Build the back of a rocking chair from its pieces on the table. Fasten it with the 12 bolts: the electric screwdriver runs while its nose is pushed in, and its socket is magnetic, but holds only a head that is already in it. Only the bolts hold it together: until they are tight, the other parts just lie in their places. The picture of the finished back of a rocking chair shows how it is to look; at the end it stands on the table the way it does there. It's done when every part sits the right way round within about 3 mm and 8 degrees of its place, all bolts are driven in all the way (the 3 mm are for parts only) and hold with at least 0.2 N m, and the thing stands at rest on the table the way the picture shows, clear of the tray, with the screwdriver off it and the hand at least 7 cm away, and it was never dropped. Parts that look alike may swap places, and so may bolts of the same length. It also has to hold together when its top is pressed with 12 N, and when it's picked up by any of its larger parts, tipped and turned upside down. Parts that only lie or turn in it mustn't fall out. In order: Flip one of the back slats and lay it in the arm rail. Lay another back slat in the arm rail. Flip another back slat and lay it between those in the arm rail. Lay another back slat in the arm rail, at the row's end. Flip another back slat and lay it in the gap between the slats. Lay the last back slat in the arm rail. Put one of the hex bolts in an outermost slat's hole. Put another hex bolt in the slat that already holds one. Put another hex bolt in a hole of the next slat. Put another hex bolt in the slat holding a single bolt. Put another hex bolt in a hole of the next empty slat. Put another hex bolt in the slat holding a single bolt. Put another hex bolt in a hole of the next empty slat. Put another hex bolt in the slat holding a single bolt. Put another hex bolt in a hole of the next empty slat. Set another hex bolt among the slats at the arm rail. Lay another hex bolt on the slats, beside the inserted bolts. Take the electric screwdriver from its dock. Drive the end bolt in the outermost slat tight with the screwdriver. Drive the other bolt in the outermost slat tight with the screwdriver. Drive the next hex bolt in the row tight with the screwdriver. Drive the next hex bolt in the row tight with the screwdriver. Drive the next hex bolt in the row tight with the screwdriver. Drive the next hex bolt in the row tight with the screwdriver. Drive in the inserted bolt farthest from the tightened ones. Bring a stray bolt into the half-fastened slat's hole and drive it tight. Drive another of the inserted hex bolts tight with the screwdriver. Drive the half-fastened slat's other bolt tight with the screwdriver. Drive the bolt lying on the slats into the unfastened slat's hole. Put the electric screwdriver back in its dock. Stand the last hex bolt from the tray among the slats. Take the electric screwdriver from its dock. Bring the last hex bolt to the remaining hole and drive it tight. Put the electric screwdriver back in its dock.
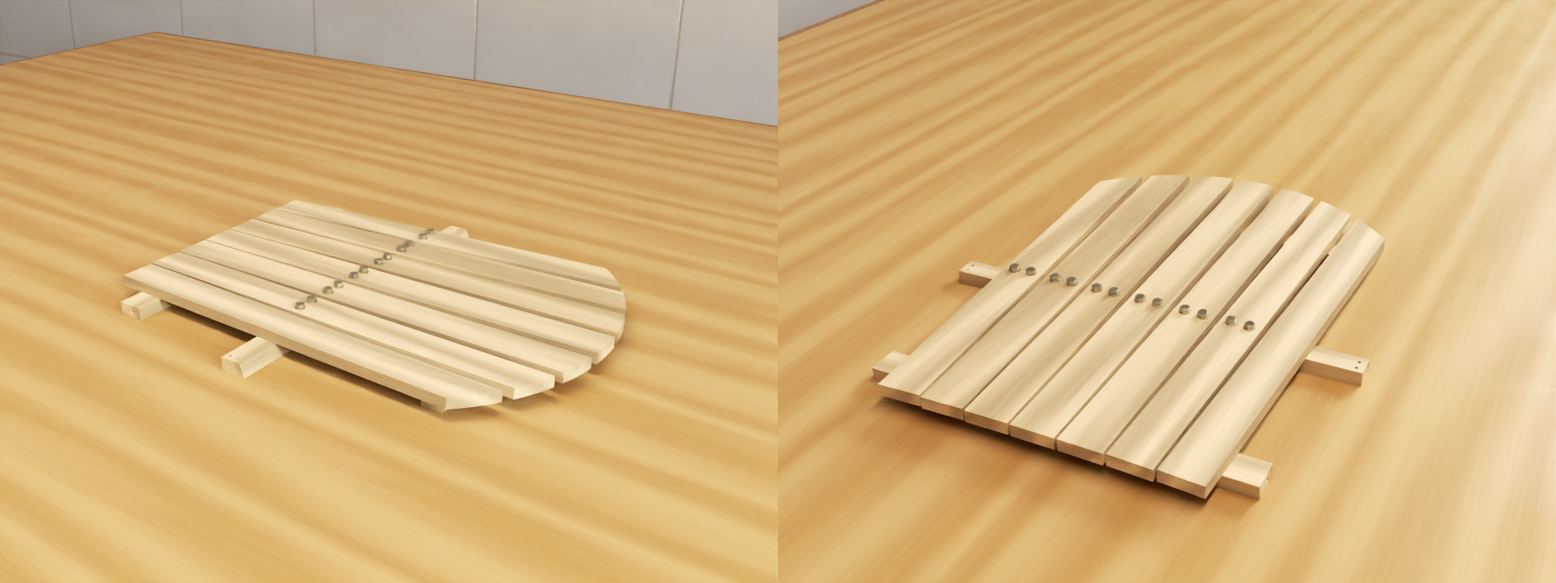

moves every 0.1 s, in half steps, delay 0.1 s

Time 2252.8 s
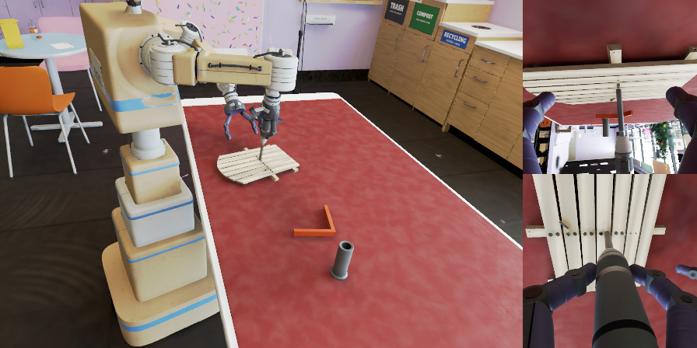C534 R514652547491597523451476584026t500482644i500524646e516571481 L490671581533571437589499546109t500563646i500438647e425589646

R511508472520500511500
R509514471520500511500
R508512477516500510500
R503502488509500506500
R497494497
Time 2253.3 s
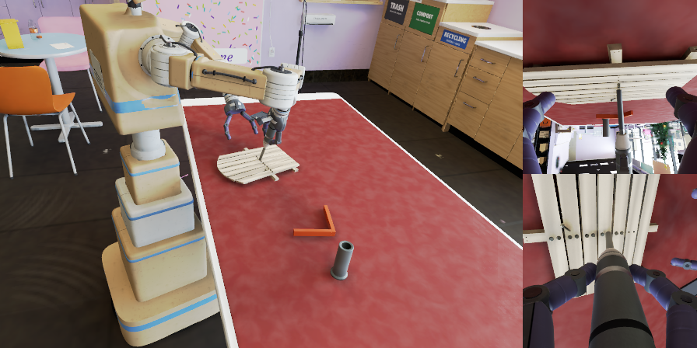C534 R517654540482591538455458578026t500481645i500523646e514576464 L491670580533571437589499546109t500563646i500438647e425589647

R493490502i500461481
R495486503
R496480501
R495476503498500500500t500525488
R491478510493500496500
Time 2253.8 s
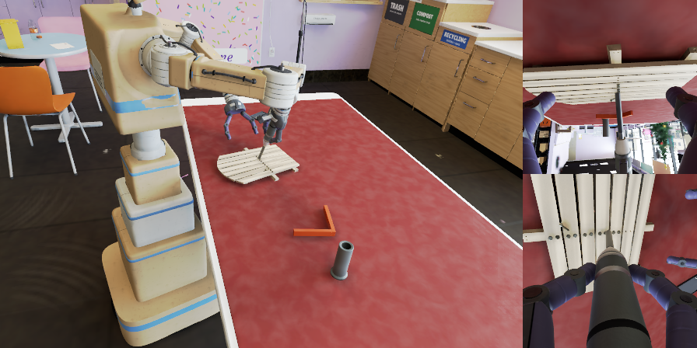C534 R517651540481590538455457578026t500481645i500523646e514575463 L491670581533571437589499546109t500563646i500438647e425589647

R486478521486500490500
R480478530477500486500e511466577
R475478535471500484500e508454597
R475482535471500484500e500450607 Le504498493
R478488530473500485500e491456601
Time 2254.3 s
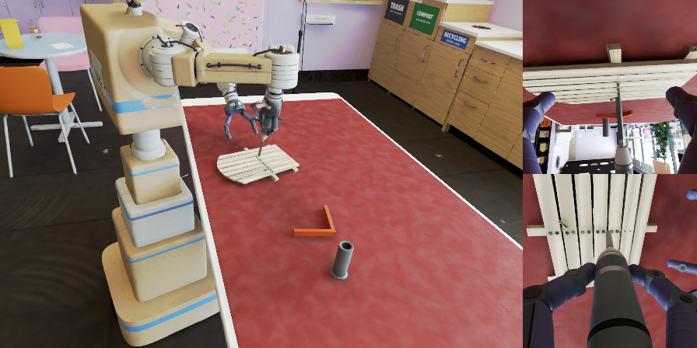C534 R513647547491597521451477584026t500481645i500523646e516568477 L491671581533571437589499546109t500563646i500438647e425589647

R483488525481498487500
R486498513486500490500e489480559
R494494509493500494500 Le501500496
hold
R497498497
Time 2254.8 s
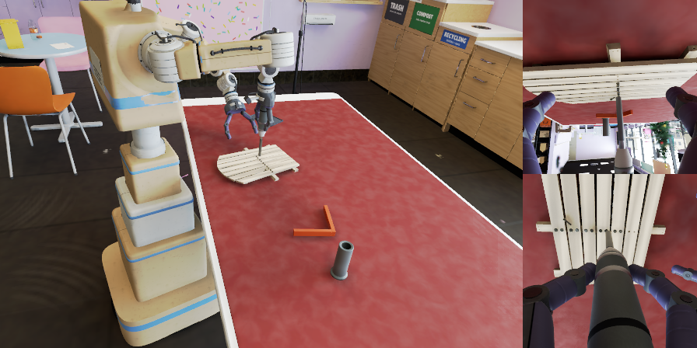C534 R511646551499600508450493586026t500481645i500523646e513560495 L491670581533570437589499546109t500563646i500438647e425588646

hold
hold
hold
hold
hold
hold
hold
hold
hold
hold
hold
Ri500462481
hold
hold
hold
hold
hold
hold
hold
hold
hold
hold
hold
hold
hold
hold
hold
hold
hold
Rt500526487
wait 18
Ri500462482
hold
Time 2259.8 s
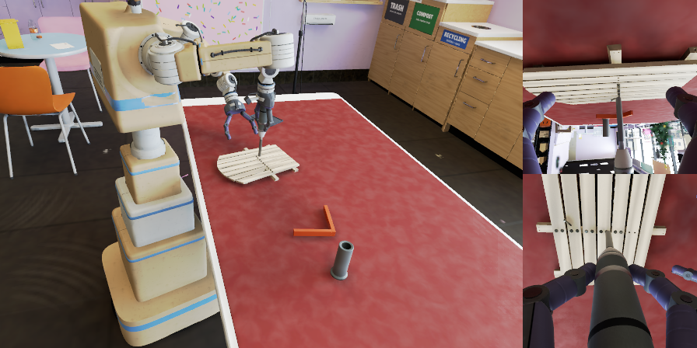C534 R511646551499600508450493586026t500481645i500523646e513561495 L491670581533571437589499546109t500563646i500438647e425589646

hold
hold
Ri500461481
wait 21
R499496496e500492502
R501496490
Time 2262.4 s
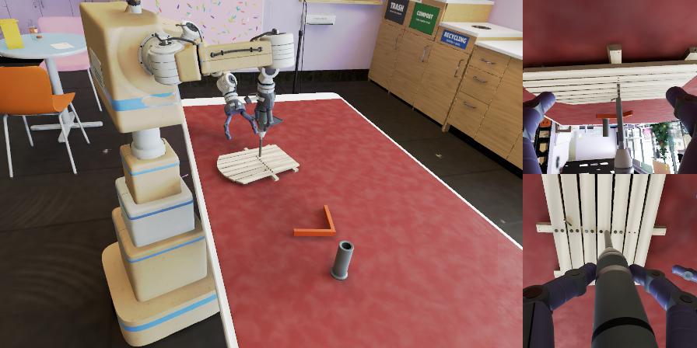C534 R511646551499600508450493586026t500481645i500524647e513561495 L491670581533571437589499546109t500563646i500438647e425589646

R504496483e501486488
R509498473
R513494464
R518496455e504494462
R521498450
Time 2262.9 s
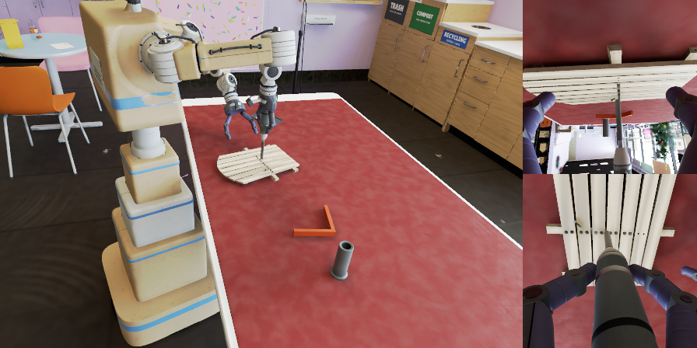C534 R513646546499600508450493586026t500481645i500524647e514559490 L491670581533571437589499546109t500563646i500438647e425588646

R521498452
R517500459500500498500
R512502468
R505502479
R501502490498500500500
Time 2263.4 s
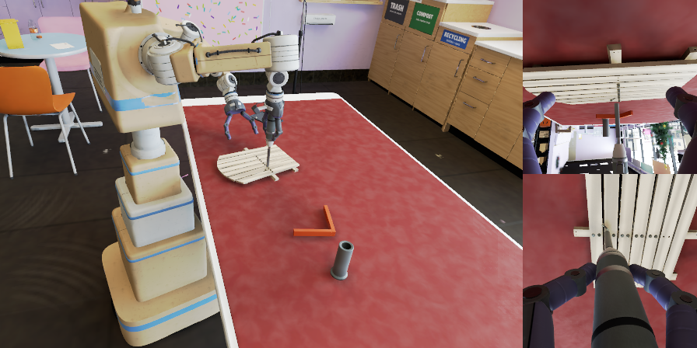C534 R518647534500600508450493586026t500481645i500524647e515559478 L491670581533571437589499546109t500563646i500438647e425588646

hold
hold
hold
R498496500
hold
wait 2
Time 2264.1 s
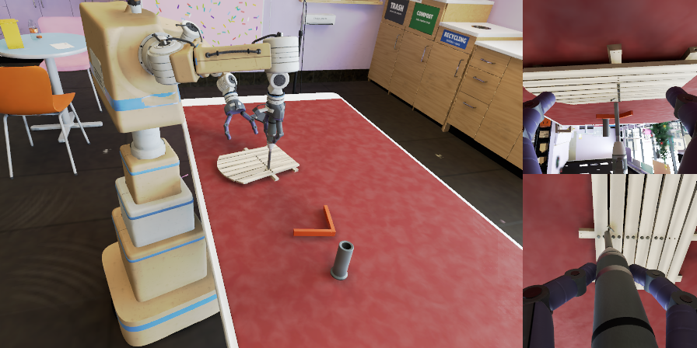C534 R519648533500600508450493586026t500481645i500524647e515559478 L491670581533571437589499546109t500563646i500438647e425588646

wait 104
R496498501
R494502500
R494504499
R496504499
hold
hold
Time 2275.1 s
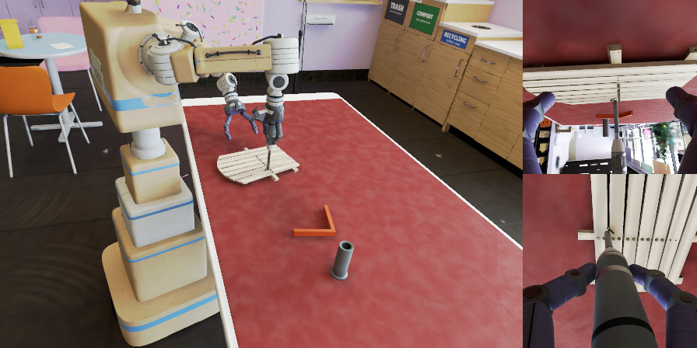C534 R519650533500600508450493586026t500481645i500524647e515560478 L491670581533571437589499546109t500563646i500438647e425588646

hold
hold
hold
hold
R496496501
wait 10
R497496497
R495496497
R493496496
R493494496
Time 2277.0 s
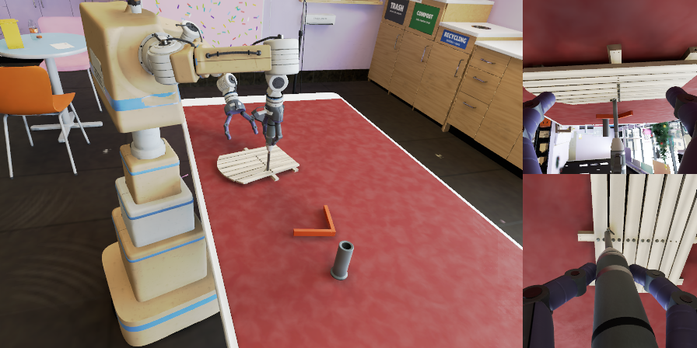C534 R518650533500600508450493586026t500481645i500524647e515560478 L491670581533571437589499546109t500563646i500438647e425588646

R493494496
R491494496
R491496496
R491496496
R488494497
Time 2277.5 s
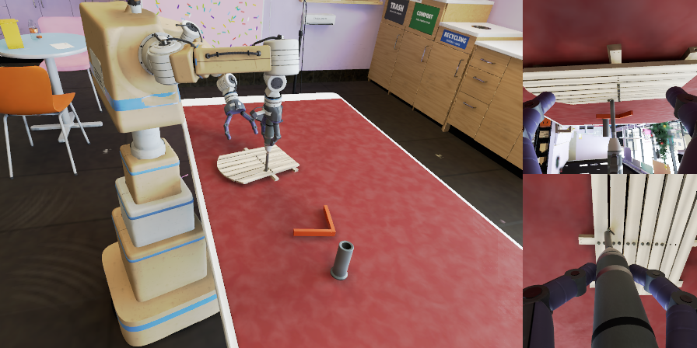C534 R517650531500600508450493586026t500481645i500524647e515561477 L491670581533571437589499546109t500563646i500438647e425588646

R490494498
R492494498
R492494498
hold
hold
